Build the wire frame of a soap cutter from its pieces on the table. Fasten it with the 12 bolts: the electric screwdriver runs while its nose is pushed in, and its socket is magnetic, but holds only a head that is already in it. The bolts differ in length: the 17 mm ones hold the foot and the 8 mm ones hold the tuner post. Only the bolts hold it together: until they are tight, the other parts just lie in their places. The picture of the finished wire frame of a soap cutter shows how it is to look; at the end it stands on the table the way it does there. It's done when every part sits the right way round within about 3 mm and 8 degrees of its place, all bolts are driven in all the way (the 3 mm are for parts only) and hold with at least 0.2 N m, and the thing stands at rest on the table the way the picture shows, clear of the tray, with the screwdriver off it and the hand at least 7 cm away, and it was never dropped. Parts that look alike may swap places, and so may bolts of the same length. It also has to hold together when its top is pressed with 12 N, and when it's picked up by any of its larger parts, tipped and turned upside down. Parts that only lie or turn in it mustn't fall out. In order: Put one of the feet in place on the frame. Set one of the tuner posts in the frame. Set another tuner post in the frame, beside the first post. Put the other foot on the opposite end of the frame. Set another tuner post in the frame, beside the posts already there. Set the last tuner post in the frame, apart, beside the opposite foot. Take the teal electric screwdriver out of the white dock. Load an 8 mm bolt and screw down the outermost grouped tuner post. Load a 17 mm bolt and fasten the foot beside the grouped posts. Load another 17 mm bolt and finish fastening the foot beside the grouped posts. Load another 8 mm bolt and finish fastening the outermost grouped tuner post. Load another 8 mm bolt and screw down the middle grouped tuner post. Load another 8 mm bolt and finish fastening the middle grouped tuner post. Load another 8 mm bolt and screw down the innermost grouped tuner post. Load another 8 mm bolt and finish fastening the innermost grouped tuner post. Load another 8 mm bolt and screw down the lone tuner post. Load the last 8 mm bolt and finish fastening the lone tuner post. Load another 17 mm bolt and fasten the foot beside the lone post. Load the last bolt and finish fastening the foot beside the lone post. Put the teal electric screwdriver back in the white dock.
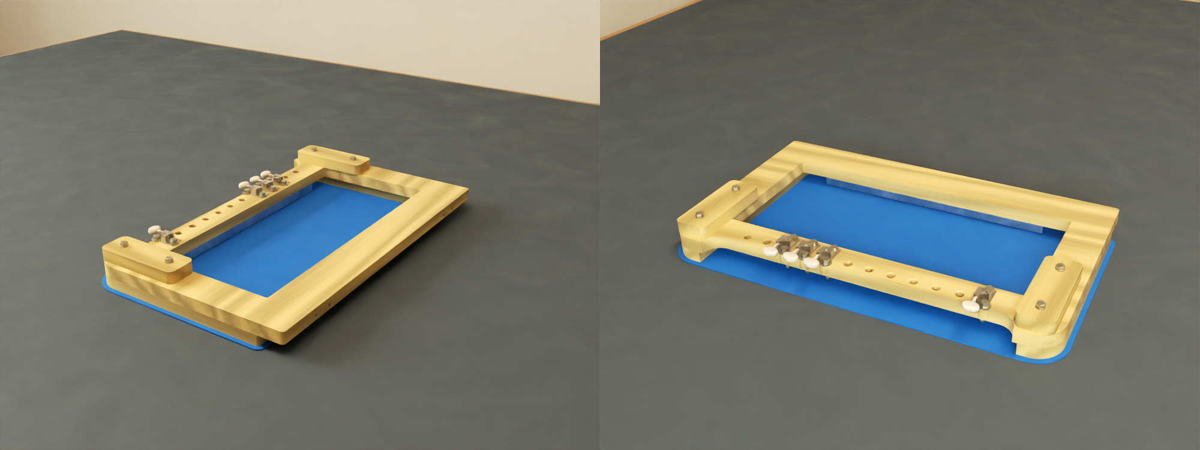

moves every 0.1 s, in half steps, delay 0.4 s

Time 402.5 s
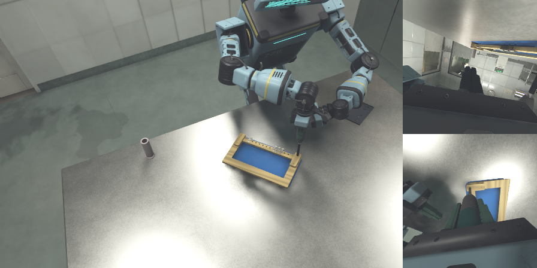C549 R573760462501600499460499408036e506702502 L570779500403523501499500400002e667759562

R500490500500496500500
R500486500
hold
hold
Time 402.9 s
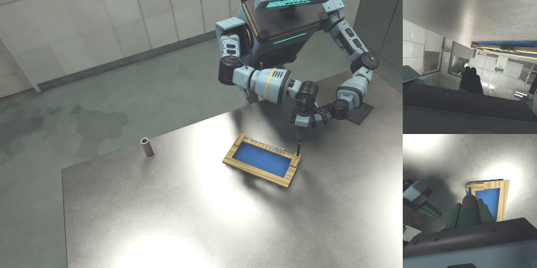C549 R573759462501600499464499407036e506702503 L570779500403523501499500400002e667759562

hold
hold
hold
hold
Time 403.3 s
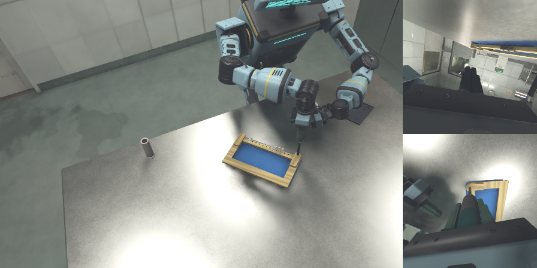C549 R573757462501600499464499407036e506701503 L570779500403523501499500400002e667759562

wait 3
R500494502
R500488502500498500500
R499478508500490500500
R499468520498478500500
R499460536494462501500
R501454554492444503500e475470511
R499454569491428505500
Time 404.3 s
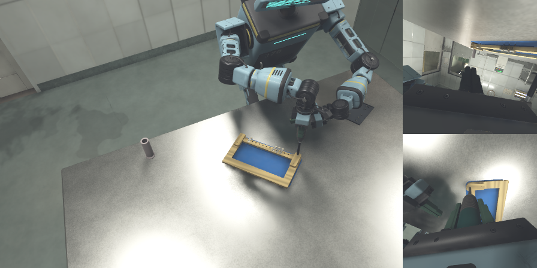C549 R573757462501600499465499406036e506701503 L570779500403523501499500400002e667759562

R496450581489416505500
R495450589489410507500e470470516
R496452593489410509500
R498460591491422511500
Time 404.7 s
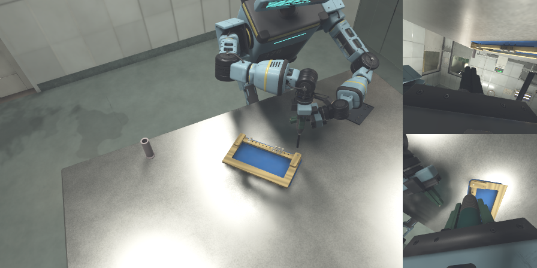C549 R573749470501600496492496400036e502696504 L570779500403523501499500400002e667759562

R499472583493442509500e491478511
R499486571497464504500
R497498557498482502500
R497504543500492502500
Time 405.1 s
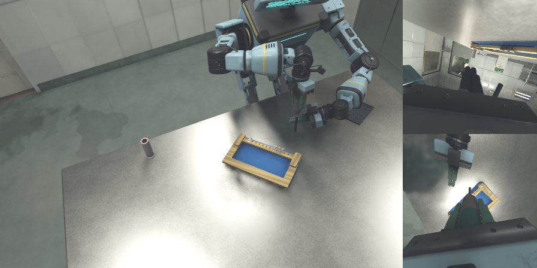C549 R572739488501599487554489416036e496690507 L570779500403523501499500400002e667759562

R499504526
R502502514
R501500508
R501500506
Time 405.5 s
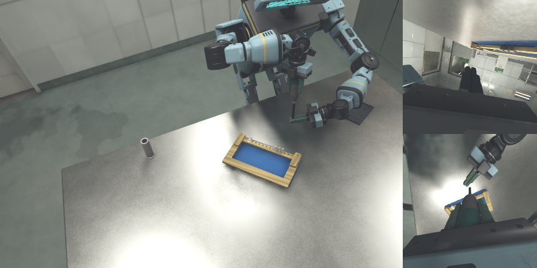C549 R571736503501599483577489437036e494687509 L570779500403523501499500400002e667759562

hold
hold
hold
hold
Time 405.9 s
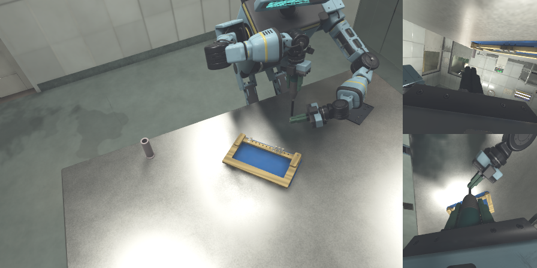C549 R571737507500599483578489438036e495687509 L570779500403523501499500400002e667759562

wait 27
R498500498
R496504497
R495506495e494498503
R495508495
R496506497
R498506498 L500498500
